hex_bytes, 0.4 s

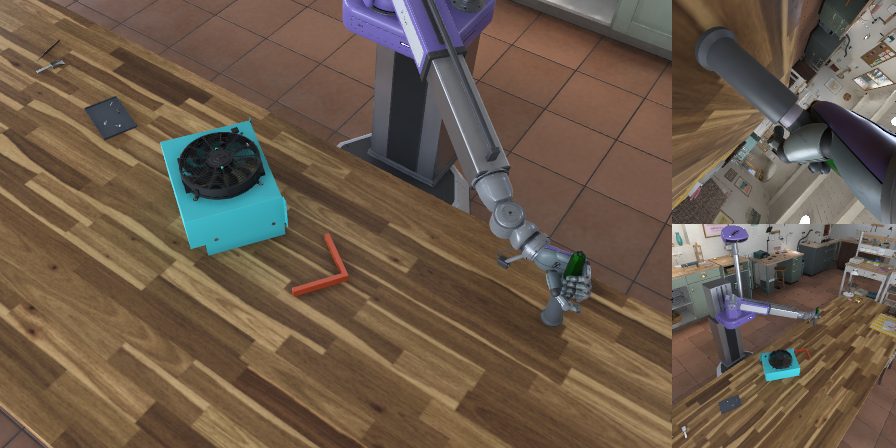R 485 1212 775, 7 10 -99, 98 17 9, 0, tips 35 62 105, 19 32 79, 6 29 77, -8 26 70, -19 29 66. Base. Camera 1344, 0 77 63, 100 0 0

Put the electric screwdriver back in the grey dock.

8008008008008008000C073A5028A080FB1293D7F0B7D9CC7D4BAEA44781B359C9800800800
